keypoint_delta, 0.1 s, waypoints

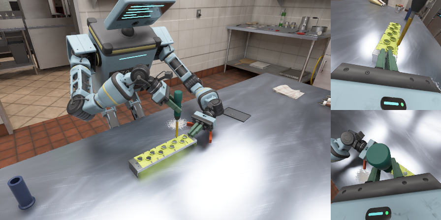R 55 401 723, 73 69 -5, -6 0 -100, 29. L 121 547 739, -66 28 -69, -72 0 69, 7. Base. Camera 601, 0 49 87, 100 0 0

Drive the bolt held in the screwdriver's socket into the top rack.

R501502499497501472501501531 L500502500498504504505504497 B500500500
